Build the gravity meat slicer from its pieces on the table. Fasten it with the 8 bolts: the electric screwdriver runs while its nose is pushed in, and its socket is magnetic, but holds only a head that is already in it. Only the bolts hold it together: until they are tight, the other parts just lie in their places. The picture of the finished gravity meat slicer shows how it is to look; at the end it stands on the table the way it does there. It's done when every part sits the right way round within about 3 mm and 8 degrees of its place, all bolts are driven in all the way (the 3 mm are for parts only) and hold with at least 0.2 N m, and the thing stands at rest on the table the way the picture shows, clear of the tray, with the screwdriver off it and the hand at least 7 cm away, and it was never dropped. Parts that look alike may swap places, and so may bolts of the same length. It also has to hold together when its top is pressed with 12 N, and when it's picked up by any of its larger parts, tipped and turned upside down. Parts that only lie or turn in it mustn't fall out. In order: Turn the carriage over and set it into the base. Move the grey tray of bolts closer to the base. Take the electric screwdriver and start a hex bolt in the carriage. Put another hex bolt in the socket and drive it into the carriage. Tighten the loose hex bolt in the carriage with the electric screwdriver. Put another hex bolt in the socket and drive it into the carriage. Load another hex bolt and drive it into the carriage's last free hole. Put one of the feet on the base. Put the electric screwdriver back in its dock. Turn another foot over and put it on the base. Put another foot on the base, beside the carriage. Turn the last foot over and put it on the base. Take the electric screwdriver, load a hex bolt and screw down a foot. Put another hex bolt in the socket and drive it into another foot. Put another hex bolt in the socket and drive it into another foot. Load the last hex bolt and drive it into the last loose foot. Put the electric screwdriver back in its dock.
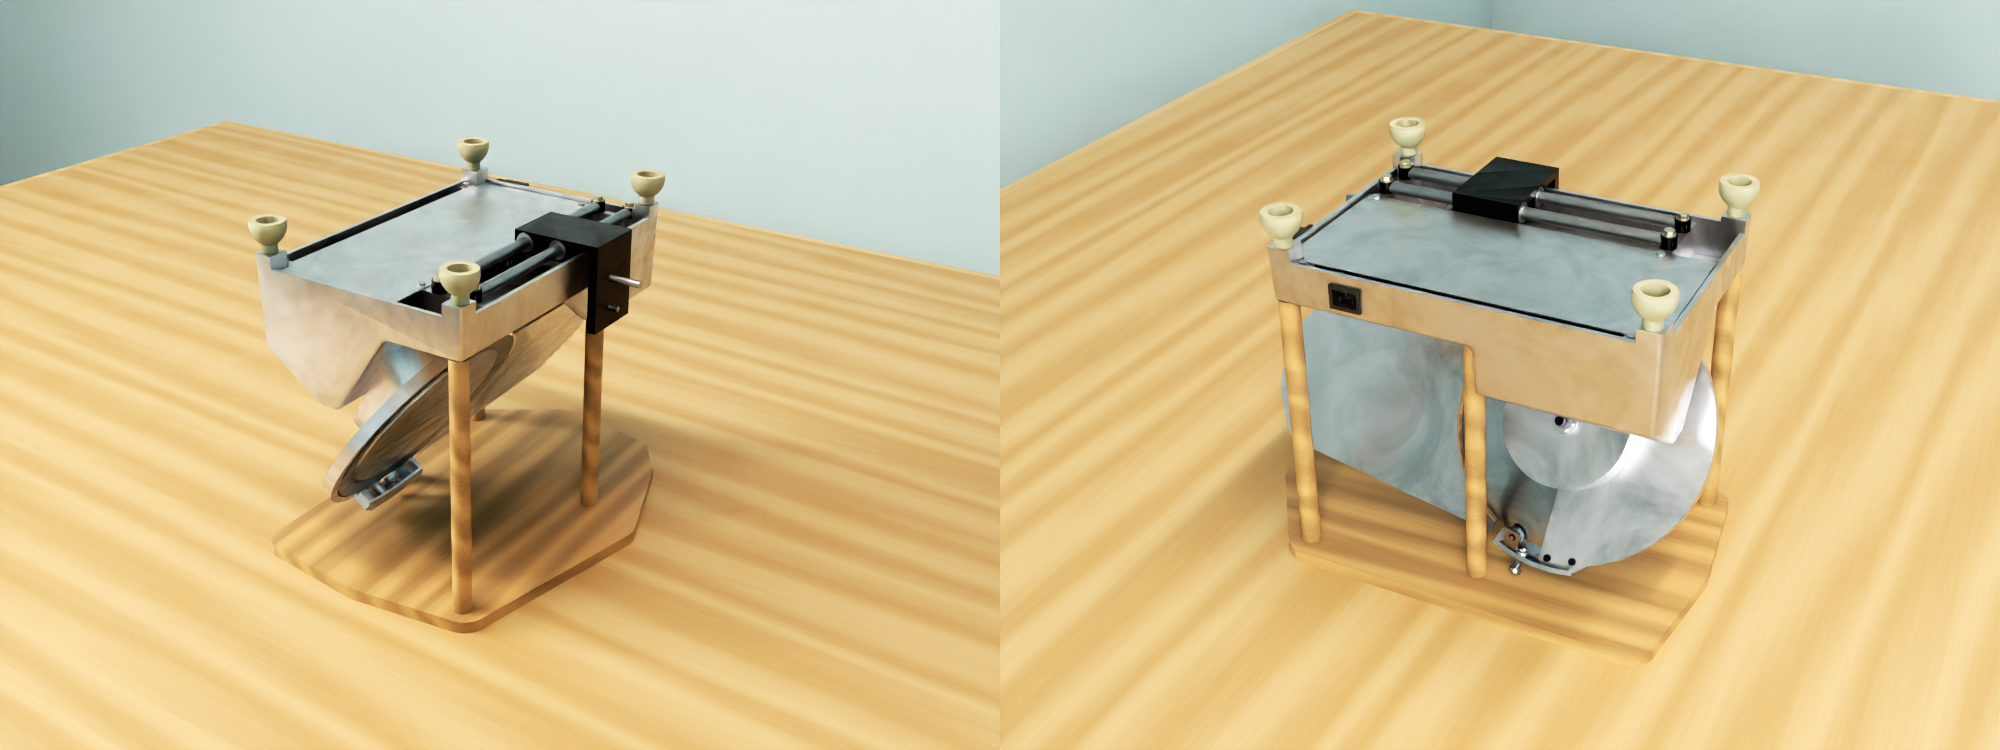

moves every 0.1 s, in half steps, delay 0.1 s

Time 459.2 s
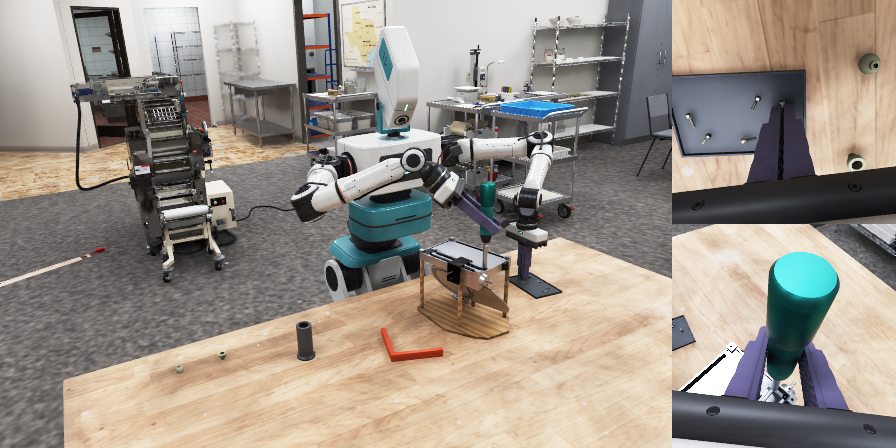C520 R592618554574564478472500404030e474606581 L637691629499600501456499590001e665598693

hold
hold
hold
hold
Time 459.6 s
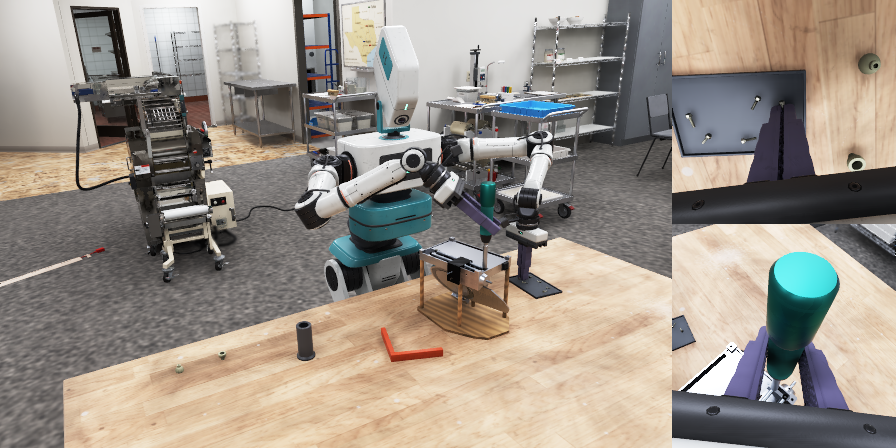C520 R592618554574564478472500404030e476610581 L637691629499600501456499590001e665598693

hold
R502516499 L502498499
R502514499 L502492499
R502508499 L500482500
R502500499 L499470498
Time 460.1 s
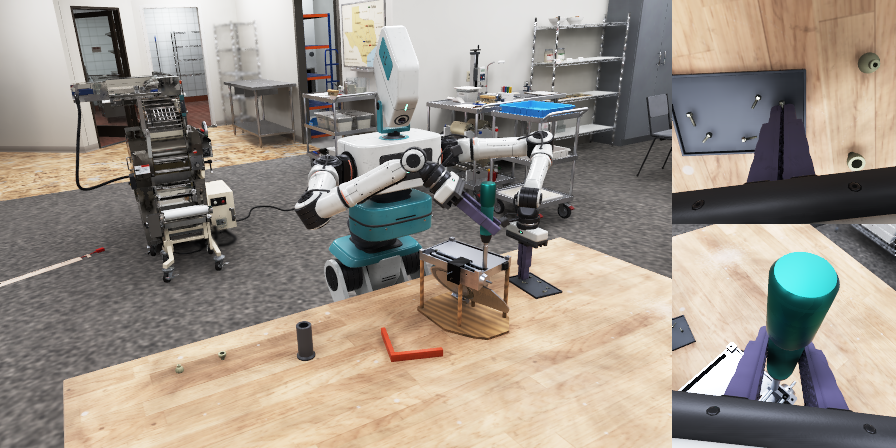C520 R592618554574564478472500404030e476610581 L637690629499600501456499590001e665598693

R502490499 L496454493497500507500
R502478499 L491442489492498514500
R503458505 L479436480483496527500
R506442513 L465434470476496541500
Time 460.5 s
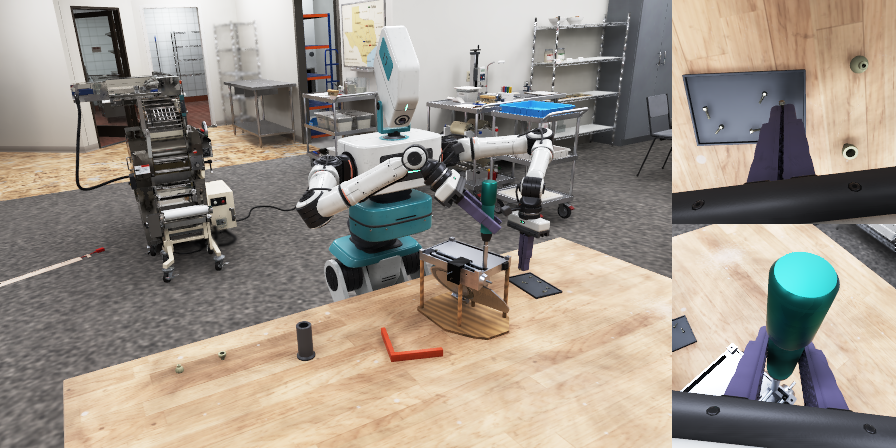C520 R592617554573565479472501404030e477609580 L636683628496600499456499590001e666595697

R512442523 L456434461468496552500
R520442537 L451434455465496561500
R529450555 L450432453462494565500
R536460567 L452428452462494565500
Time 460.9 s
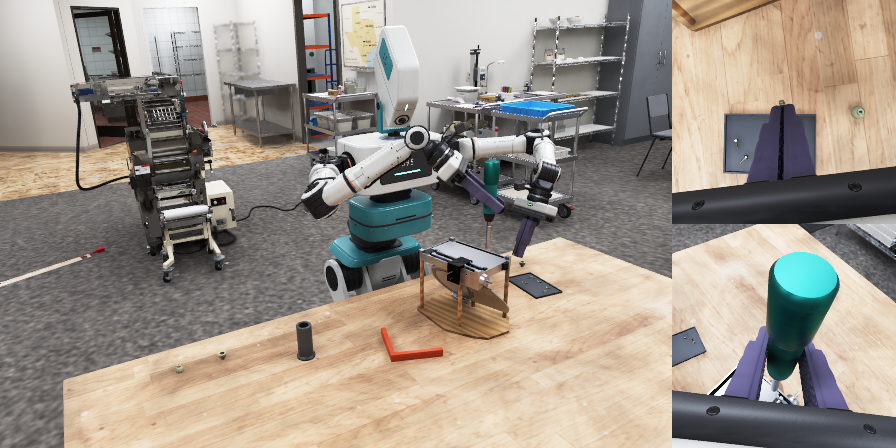C520 R594605557574564479472501404030e482602580 L628668621465591479453502588001e668599709

R541478576 L454426455462496565500
R545492578 L458424458463496567500
R547502581 L464430461467496562500e498536501
R544508583 L469438465473498552500
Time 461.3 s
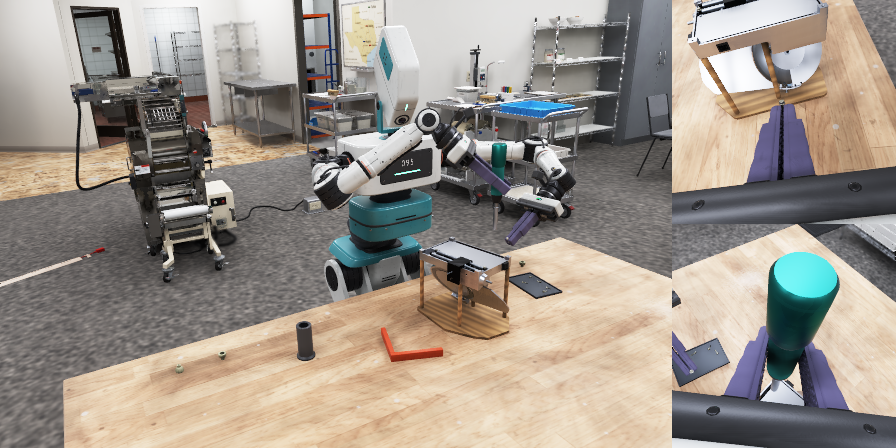C520 R604598575574564478471500404030e491597581 L617650610426549455449502586001e668608715

R541506583 L477456474479498539500
R539504579 L485472483487498524500
R535500570 L491486494494498513500
R530500554 L495496499
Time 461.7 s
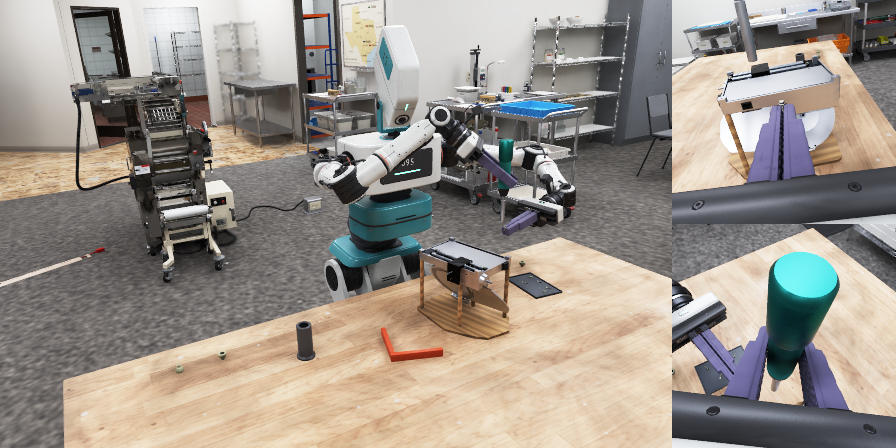C520 R613600593574564478471500404030e502594583 L612640604417518448447500585001e667614713

R522502536 L498498501498500501500
R511504522
R503504510
R500504504
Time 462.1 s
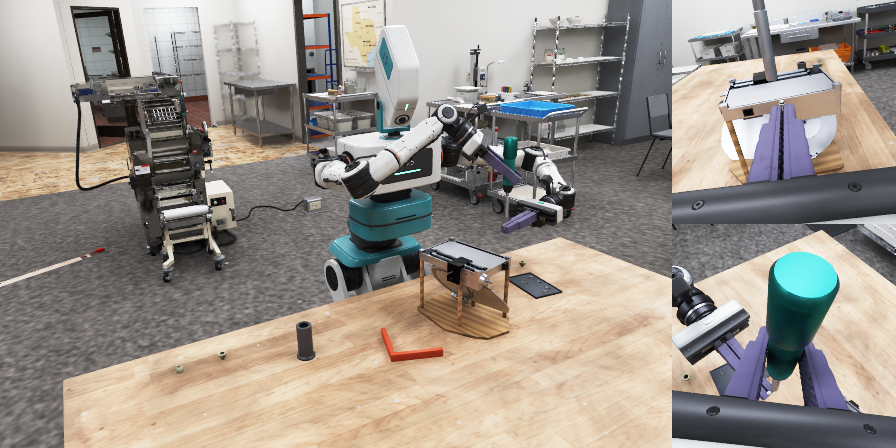C520 R618601602574564478471500404030e508592585 L612639603416515447447500584001e667615714

L500502500
hold
hold
hold
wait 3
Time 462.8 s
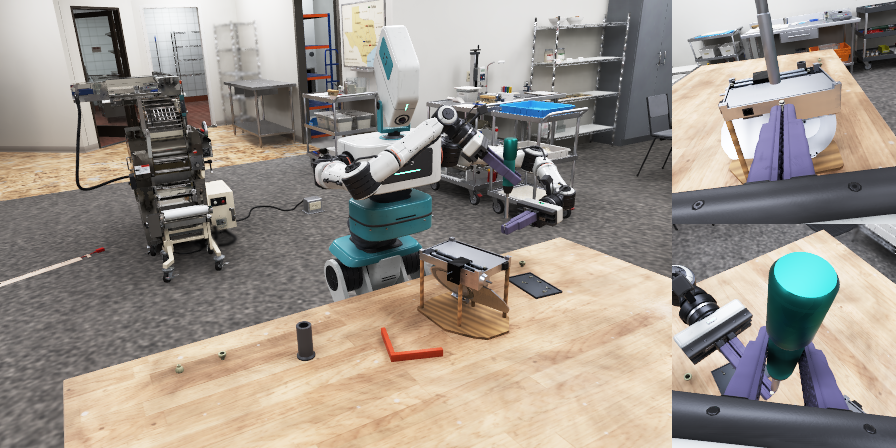C520 R618601602574564479472501404030e509592585 L611639603416515447447500585001e667615713

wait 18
R498502501
R499506503
R498510501
R497514502
R497514502
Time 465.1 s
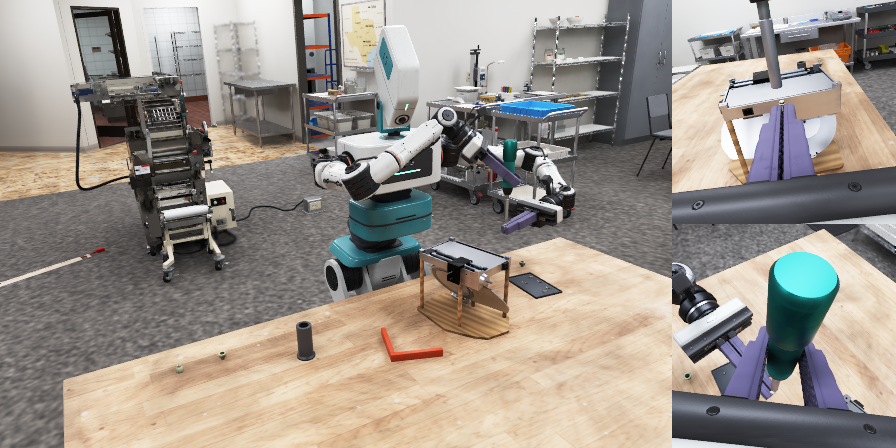C520 R618603602574564479472500404030e508593585 L611639603416515447447500585001e667615713

R498512501
R500510500 L500498500
R500510500
R500510500
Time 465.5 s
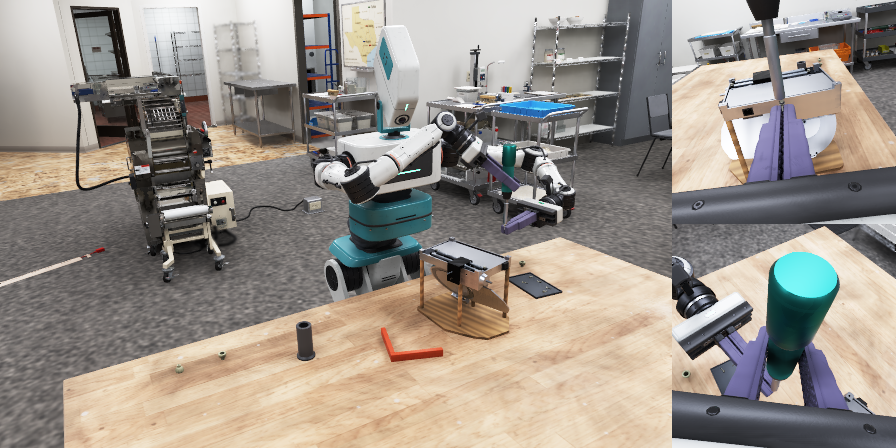C520 R618606603574564479472501404030e508595584 L611639603416515447447500585001e667615713

R500512500
R500512500
R500512500
hold
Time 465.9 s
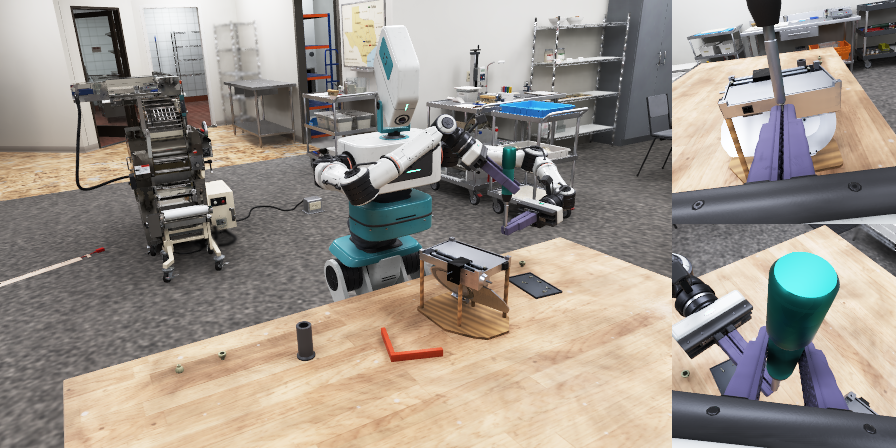C520 R618608603574564479472501404030e507596584 L612640603417516447446499584001e667615713

hold
hold
hold
R500506500
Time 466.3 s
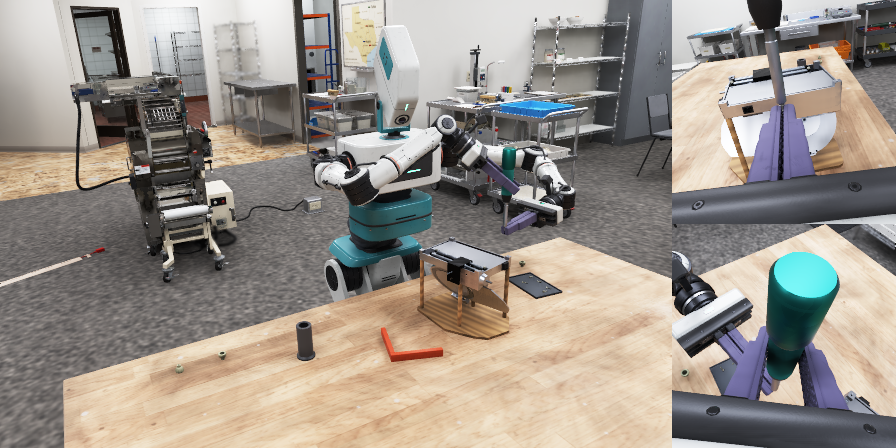C520 R618608603574564479472501404030e507596584 L612640603417516447447500584001e667614713

R500500500
R500498500
R500498500
R500498500
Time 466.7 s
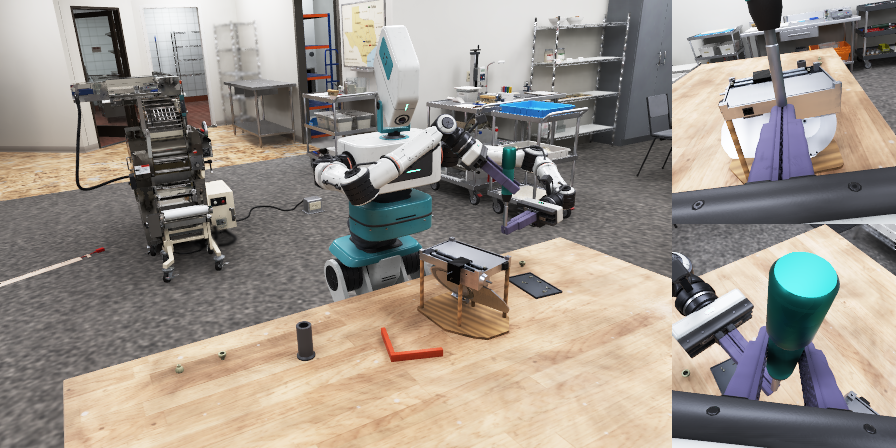C520 R618608603574564479472501404030e508596584 L611639603417516447447500585001e667614713

hold
hold
hold
hold
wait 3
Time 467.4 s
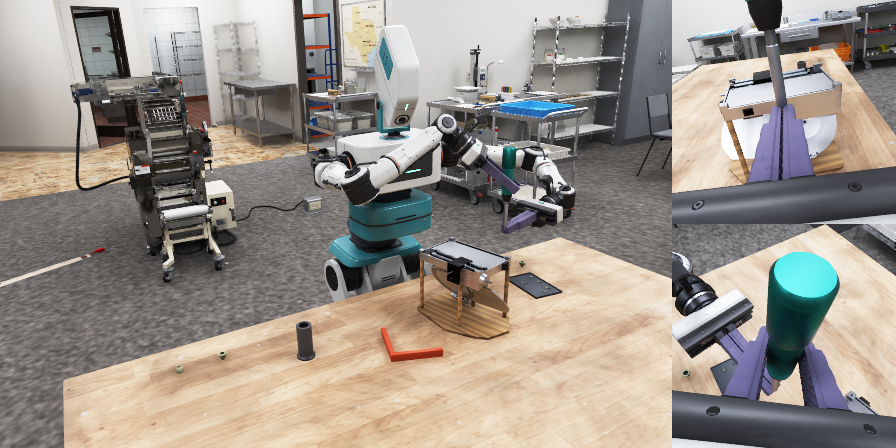C520 R618608603574564479472501404030e508596584 L612639603416515447447500585001e667615713

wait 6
L500500500500500500514
L498500501500500500508
hold
hold
hold
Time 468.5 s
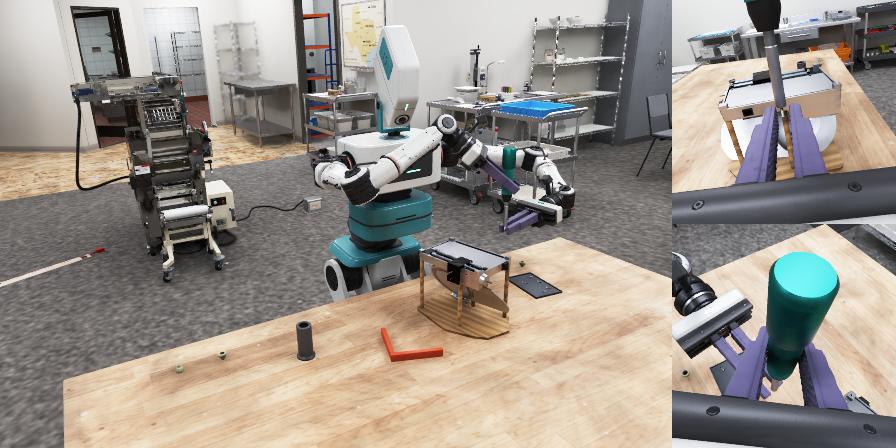C520 R618608603574564479472501404030e508596584 L611639603416515447447500585014e667615713

hold
R500496500 L500500500
R498484501
R498472501
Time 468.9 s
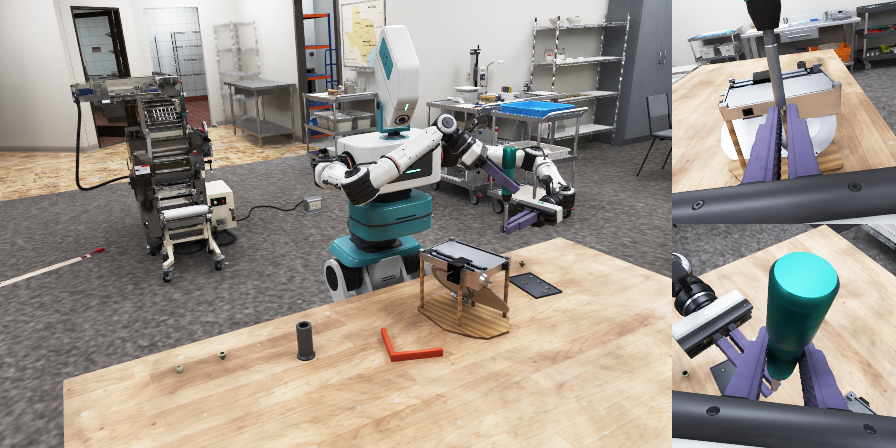C520 R618608603574564479472501404030e508596584 L611639603416515447447500585007e667615713

R499466503
R499470503
R498482501
hold
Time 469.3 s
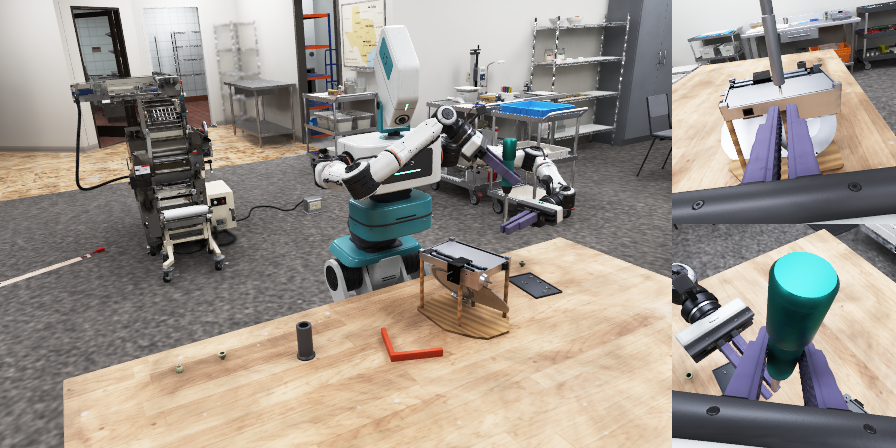C520 R618602603574564479472501404030e509592585 L611639603416515447447500585007e667615713

R500498500
hold
hold
hold
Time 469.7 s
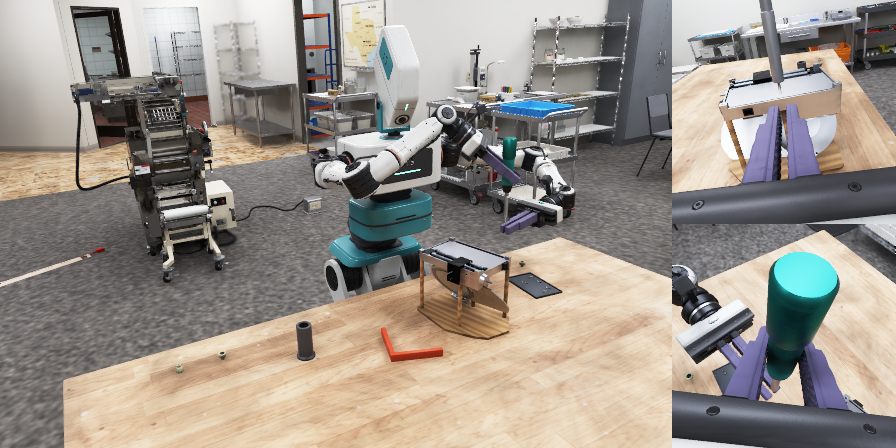C520 R618601603574564479472501404030e509592585 L611639603416515447447500585007e667615713

hold
hold
hold
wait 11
R495498499 L503504501500502496500
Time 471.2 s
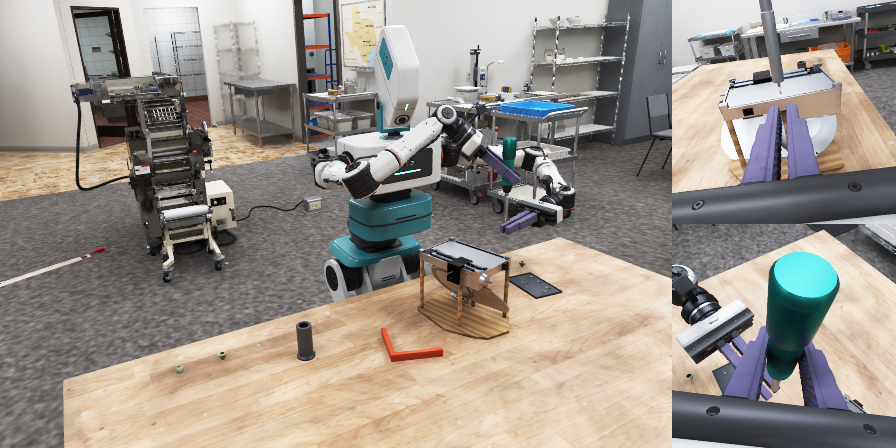C520 R618601603574564479472501404030e509592585 L611639603416515447447500585007e667615713

R484500493 L507510500500502488500
R467502487 L516520500500504477500
R445502479 L527532502499506461500
R430500473 L538546505499510444500
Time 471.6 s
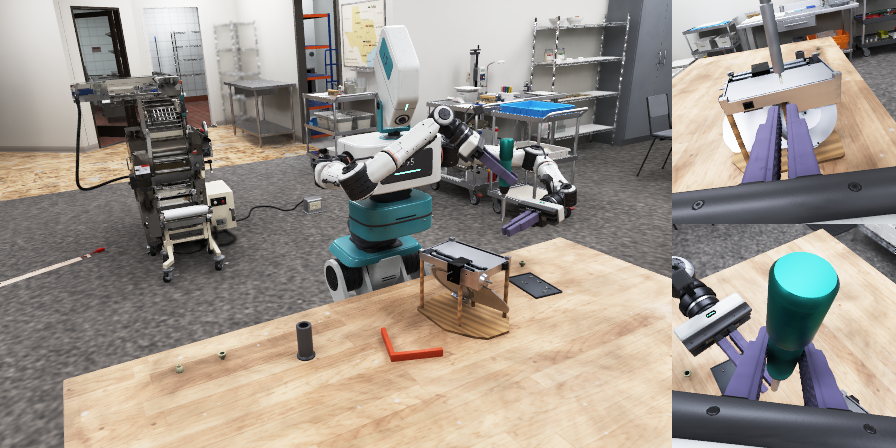C520 R616601602574564479472501404030e505593584 L613641603417520448448503585007e667613713

R417498471 L548558506499516433500
R411494470 L555564506503522428500
R409488466 L561562508505528427500e497460457
R410486468 L565562510507532428503
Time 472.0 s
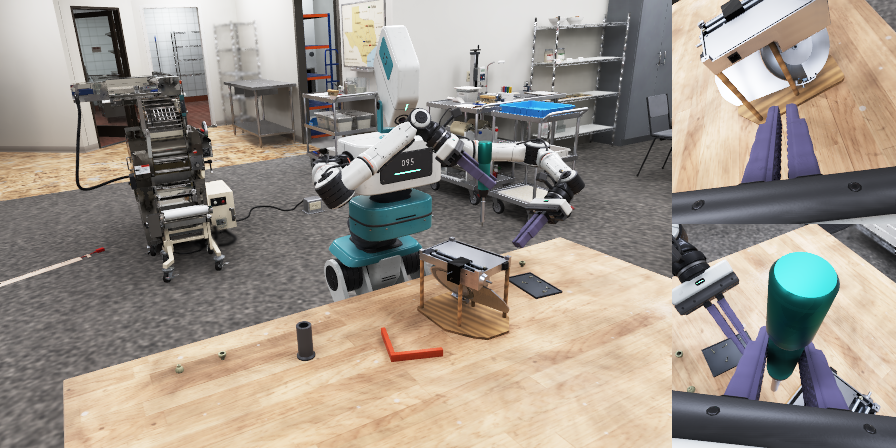C520 R600601596574564479472501404030e488597580 L622652604429554456463524590007e668607709

R410490471 L566560512511534430500
R413504469 L567558513515538432500
R417516468 L566554512519540435500e482468432
R427530472 L557552510521538443500
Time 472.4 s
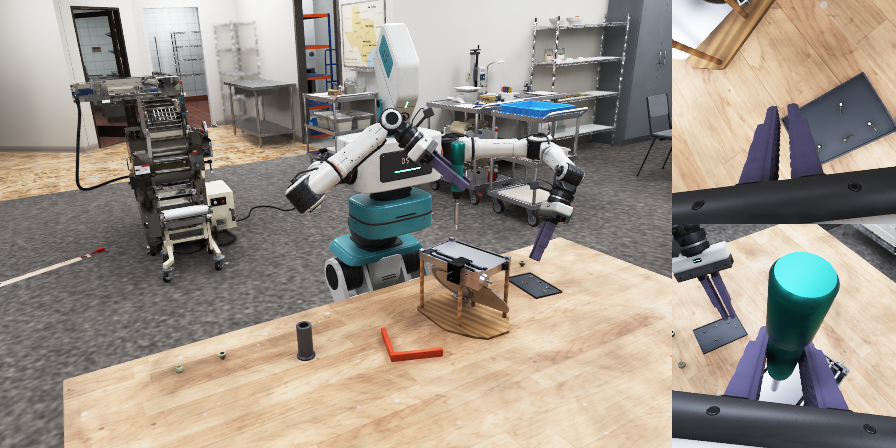C520 R578600588574564478472501404030e468600581 L638666607463590478506526596010e666600697

R440536478 L550552509520534453500
R457532487 L537550508518528464500
R474526492 L523546507512518477500
R487516494 L512538504507508489500
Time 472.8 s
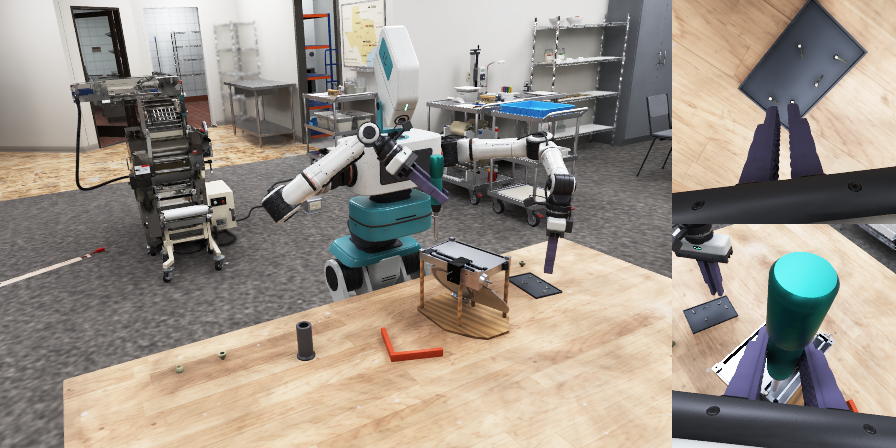C520 R565606583574564479472501404030e453607587 L648676609492600496535506594010e662597684

R495510499498502501500 L504528502
L500516500
L500506500499500498500
R500498500
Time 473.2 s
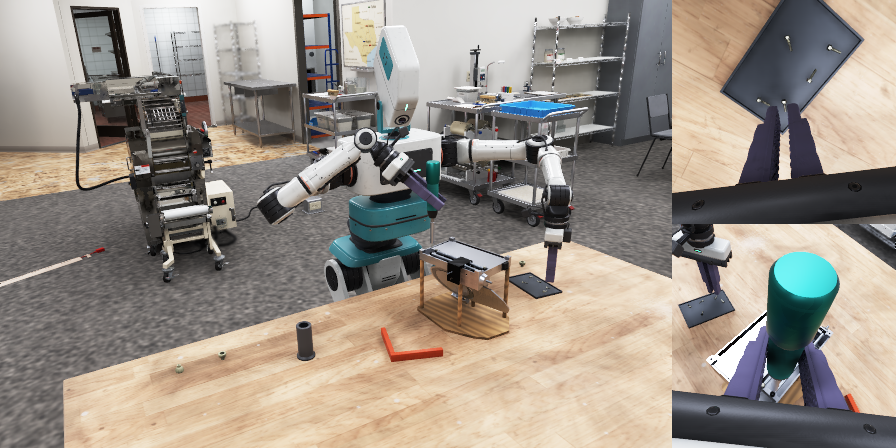C520 R563610582574564478471500404030e450608588 L650684609500600502541499591010e661599681

hold
hold
hold
hold
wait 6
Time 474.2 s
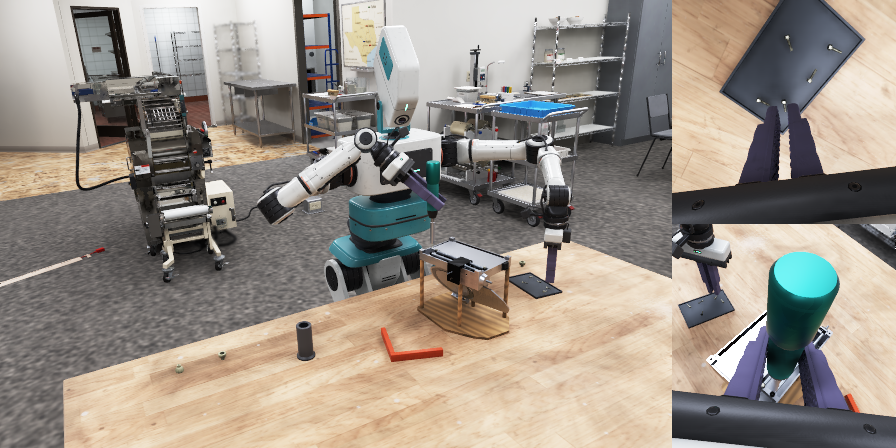C520 R563610582573564478471500404030e450608588 L650684609500600501541499591010e661599682

hold
hold
hold
hold
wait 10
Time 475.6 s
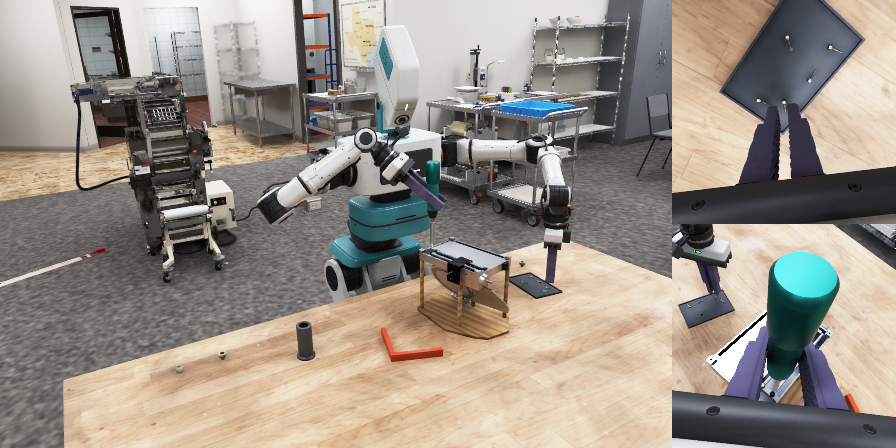C520 R563610582573564478471500404030e450608588 L650684609500600501541499591010e661599682

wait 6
R498500501
R498504501
R498506501
R498508501
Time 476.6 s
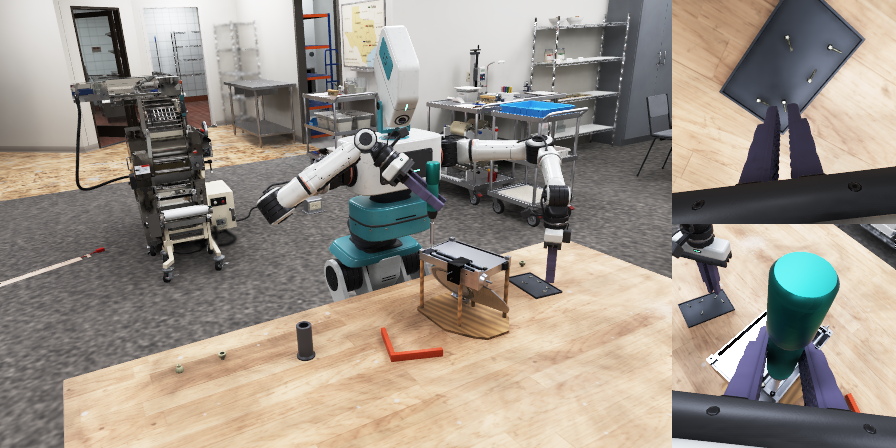C520 R562611582574564478471500404030e450608588 L650684609500600501541499591010e661599682

R498508501
R498508501
R498508501
R499506503
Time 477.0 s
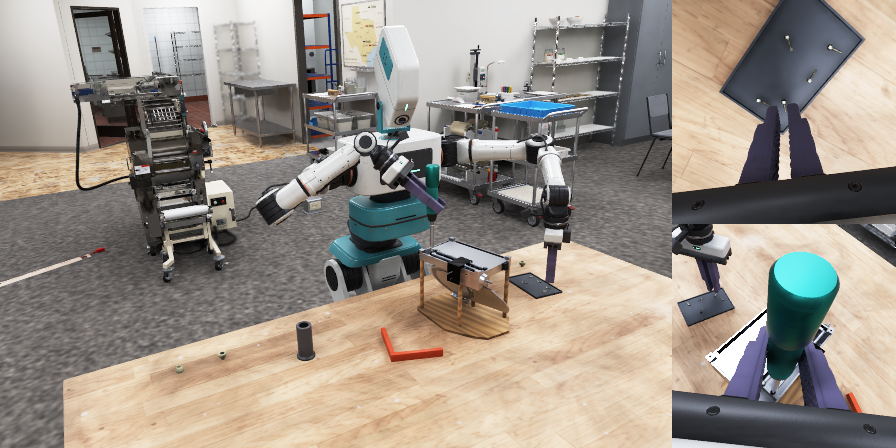C520 R562613582574564477471500404030e449609589 L650684609500600501541499591010e661599682

R499504503
R500504500
R500504500
R498504501
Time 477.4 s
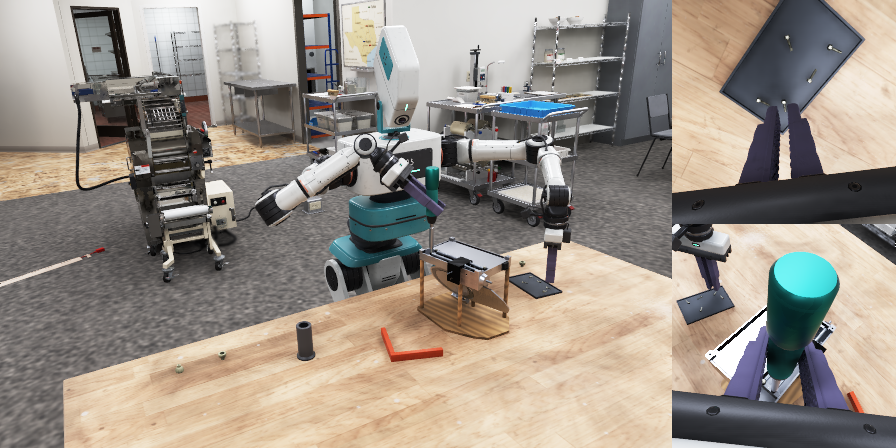C520 R562614582573564477471500404030e448610589 L650684609500600501541499591010e661599682

R498504501
R498506501
R498506501
R498504501
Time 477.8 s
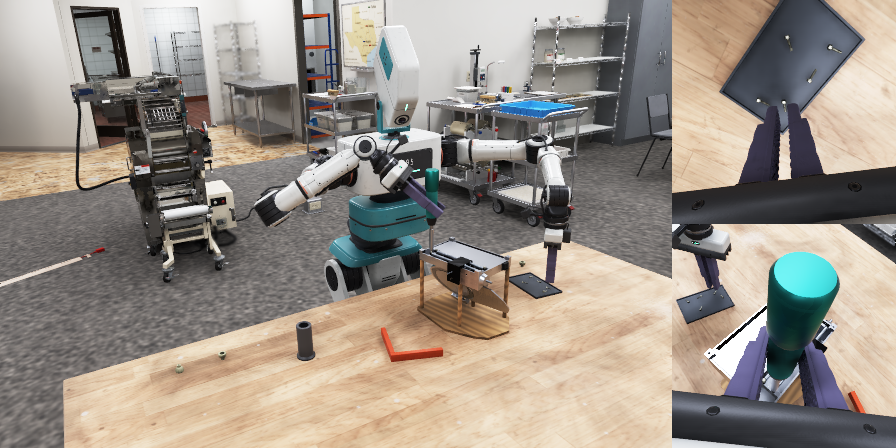C520 R562616582574564478471500404030e447611589 L650684609500600501541499591010e661599682

R500498500
hold
hold
hold
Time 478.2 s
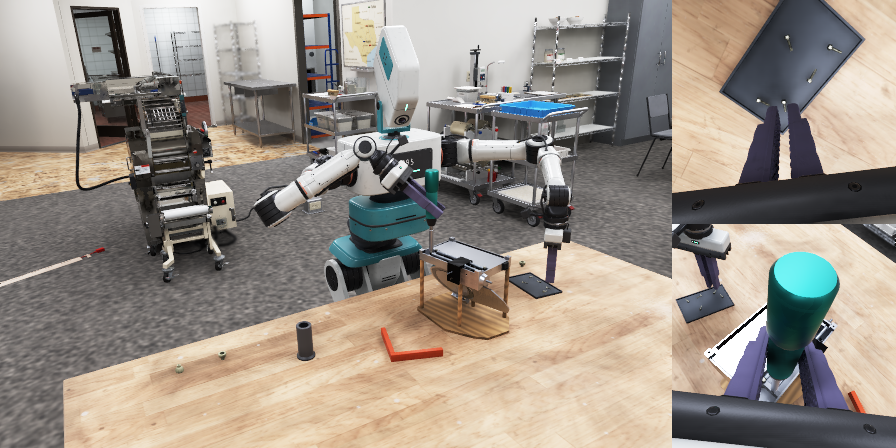C520 R562616582573564478471500404030e447611589 L650684609500600501541499591010e661599682

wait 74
R498498501
R497498499
R500498500
R503498501
R501498502
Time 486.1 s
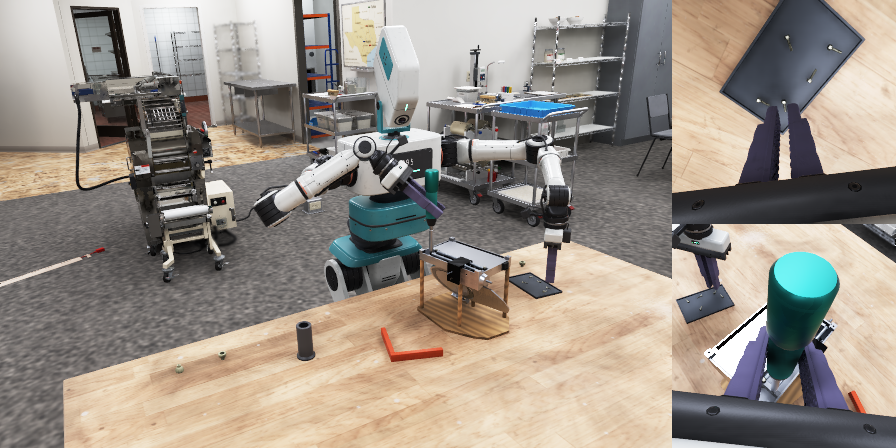C520 R562616582574564478471500404030e447611589 L650684609500600501541499591010e661599682

R497498502
R498498501
R501500497
R502500499
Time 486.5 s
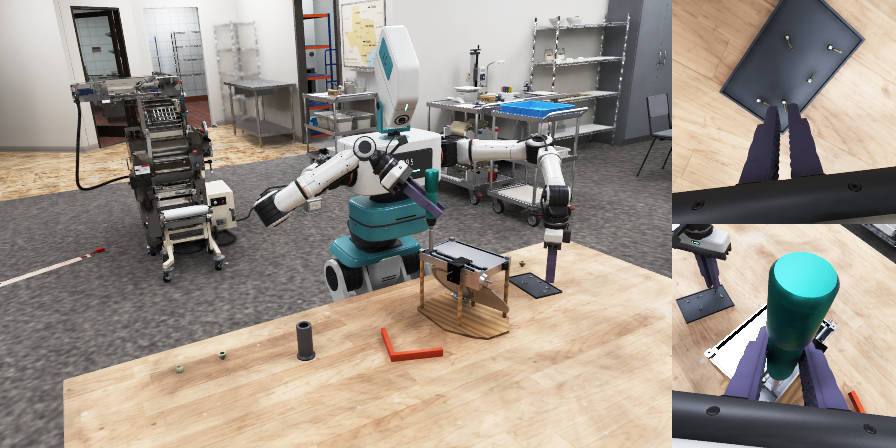C520 R562616582574564477471500404030e447611589 L650684609501600501541499591010e661599682

R502500503
R500500500500500500500
R498500497
R499500498
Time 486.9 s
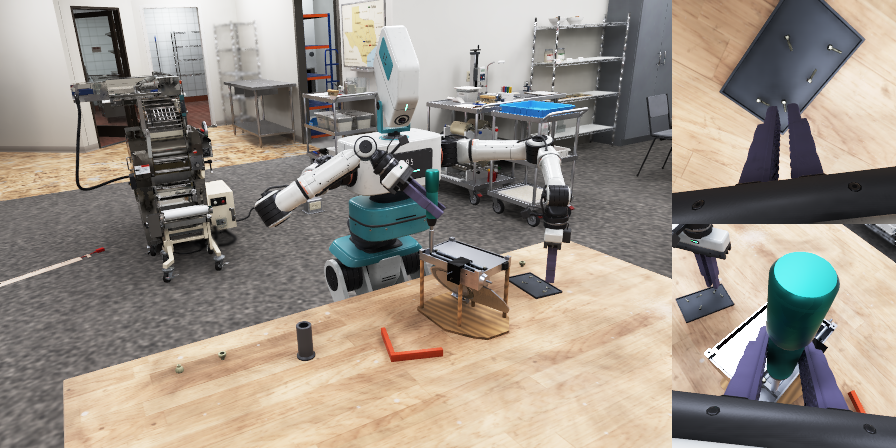C520 R562616582573564478471500404030e448611589 L650684609500600501541499591010e661599682

hold
hold
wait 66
R501504502
R501508502
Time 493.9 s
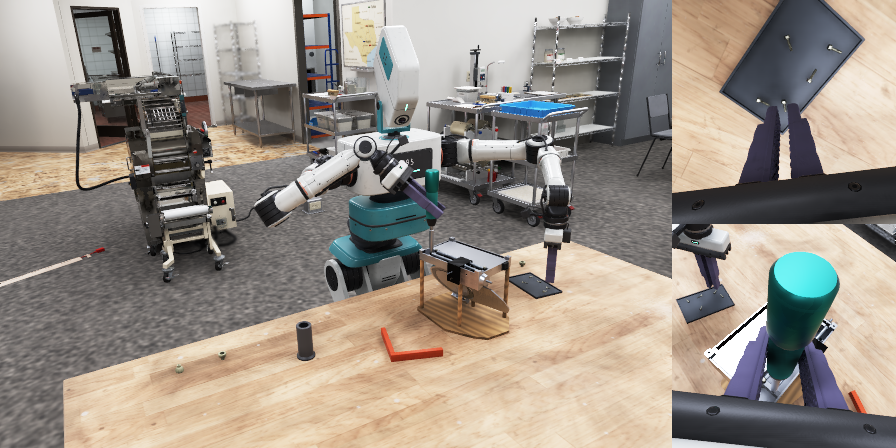C520 R562616582573564478471500404030e447611589 L650684609500600501541499591010e661599682

hold
R500508500
R500510500
hold
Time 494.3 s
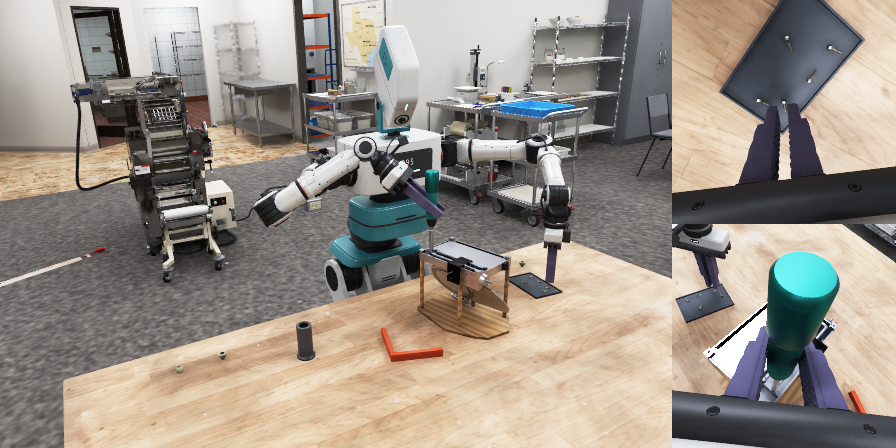C520 R562616582573564477471500404030e447611589 L650684609501600501541499591010e661599682

hold
hold
hold
hold
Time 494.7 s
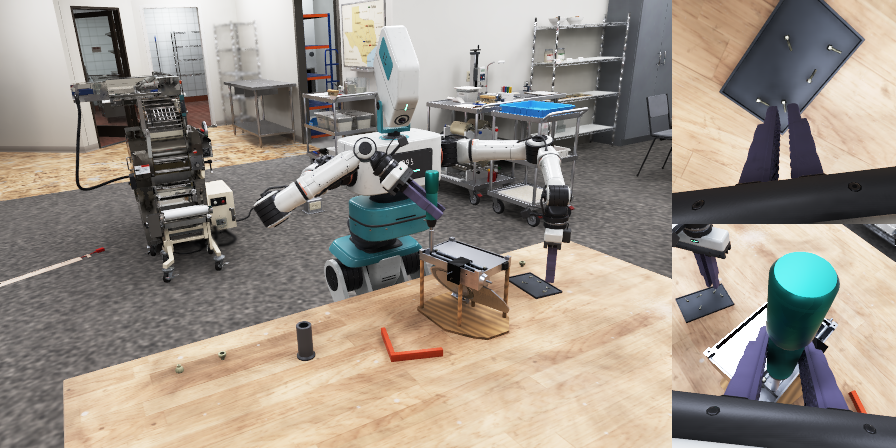C520 R562617582574564477471500404030e447611590 L650684609500600501541499591010e661599682

hold
R500508500e504516500
R500510500 L500502500
L498508501
